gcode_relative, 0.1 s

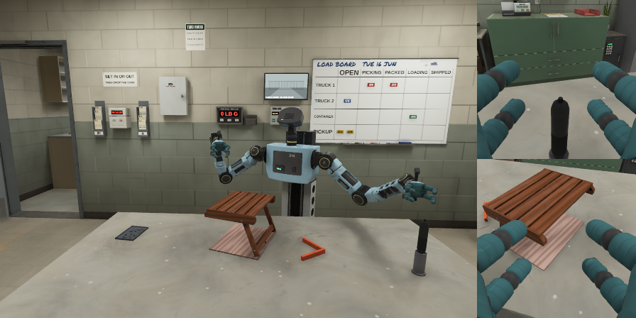R 442 -270 364, 66 67 -34, 71 -70 0, 45, tips 18 -31 131, 19 31 131, -19 31 131, -19 -31 131. L 444 722 283, 97 26 0, 26 -97 0, 56, tips 19 36 131, 19 -36 131, -19 -36 131, -19 36 131. Base. Camera 1743 699 625, -82 -54 -18, -55 84 0

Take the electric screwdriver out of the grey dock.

T1 G91 G1 X0.0 Y0.0 Z0.0 A0.0 B0.0 C0.0 S45.6
T2 G91 G1 X0.2 Y-0.2 Z-1.5 A0.0 B0.0 C0.0 S56.2
